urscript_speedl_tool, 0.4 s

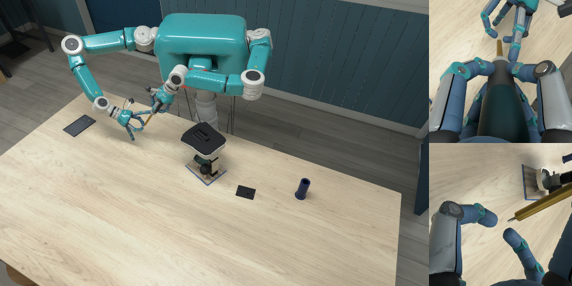R -354 957 981, 81 58 -8, 2 -17 -99, 14, tips 0 -14 111, 96 0 108, 0 14 111, -96 0 109. L -270 829 975, -56 82 6, -73 -53 42, 22, tips 0 18 122, 18 0 122, 0 -18 122, -18 0 123. Base. Camera 1079, -1 74 67, 100 1 0

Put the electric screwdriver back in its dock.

speedl(in_tool([0.000, 0.000, 0.000, 0.00, 0.00, 0.00]), a=5) # right
rq_move(227) # right
set_thumb([0.000, 0.000, 0.000]) # right
set_index([0.000, 0.000, 0.000]) # right
set_middle([0.000, 0.000, 0.000]) # right
set_ring([0.000, 0.000, 0.000]) # right
speedl(in_tool([0.001, 0.000, 0.015, 0.00, 0.00, 0.00]), a=5) # left
rq_move(240) # left
set_thumb([0.000, 0.004, 0.002]) # left
set_index([0.000, 0.000, 0.000]) # left
set_middle([0.003, 0.000, 0.000]) # left
set_ring([0.000, 0.000, 0.000]) # left
set_base([0.000, 0.000, 0.000])
